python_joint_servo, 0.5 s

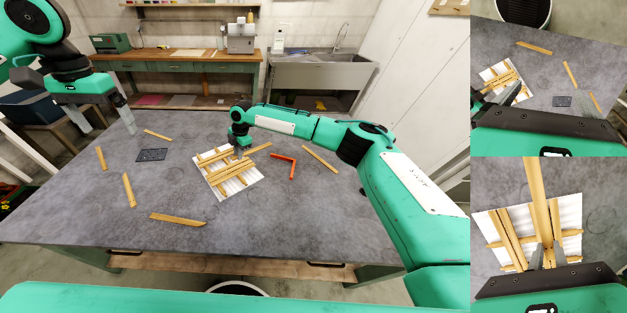R joints 87 11 -91 73 91 -86 -64, 653 17 110, -4 6 -100, -81 -59 0, 21. L joints 109 64 -75 115 112 -115 56, 454 333 377, 0 0 -100, 0 100 0, 110. Torso joints 560. Base. Camera 139 2 595, 72 4 -69, 5 -100 0
right.servo_j([1.515, 0.201, -1.586, 1.280, 1.585, -1.496, -1.122])
right.gripper.move(0.021)
left.servo_j([1.895, 1.124, -1.309, 2.004, 1.958, -2.000, 0.983])
left.gripper.move(0.110)
torso.move(0.560)
base.move(0.000, 0.000, 0.000)

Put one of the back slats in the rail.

right.servo_j([1.514, 0.205, -1.586, 1.283, 1.585, -1.495, -1.125])
right.gripper.move(0.000)
left.servo_j([1.897, 1.116, -1.310, 2.003, 1.959, -2.000, 0.990])
base.move(-0.007, 0.120, 0.001)
